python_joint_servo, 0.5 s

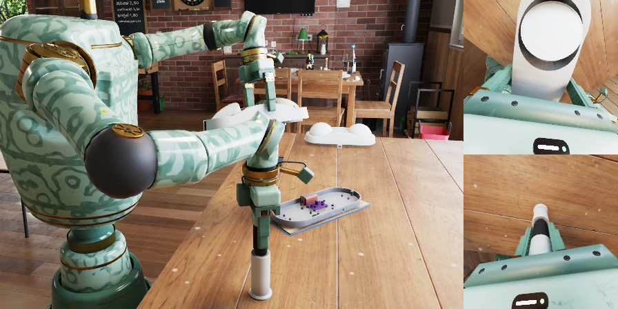R joints 72 57 -79 110 106 -103 77, 439 -278 134, 0 0 -100, 14 -99 0, 30. L joints 106 32 -88 106 125 -94 126, 471 63 319, 10 -25 -96, 39 -88 27, 103. Torso joints 331. Base. Camera 374 -967 542, 2 95 -32, 100 -2 -2
right.servo_j([1.262, 0.999, -1.377, 1.928, 1.855, -1.800, 1.336])
right.gripper.move(0.030)
left.servo_j([1.854, 0.559, -1.544, 1.844, 2.184, -1.639, 2.203])
left.gripper.move(0.103)
torso.move(0.331)
base.move(0.000, 0.000, 0.000)

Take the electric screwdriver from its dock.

right.servo_j([1.301, 1.012, -1.374, 1.949, 1.904, -1.838, 1.358])
right.gripper.move(0.000)
left.servo_j([1.855, 0.561, -1.543, 1.846, 2.187, -1.639, 2.203])
left.gripper.move(0.093)
